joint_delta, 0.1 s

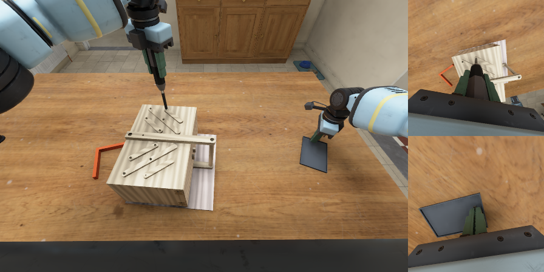R joints 101 42 -104 48 98 -67 121, 597 -459 27, 0 0 -100, 90 -44 0, 2. L joints 121 15 -83 55 -88 102 10, 623 131 318, 0 0 -100, -52 -85 0, 29. Torso joints 439. Base. Camera 171 -1 584, 62 0 -78, -1 -100 0

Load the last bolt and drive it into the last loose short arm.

R500500500500500500500499 L498500499500500499500471
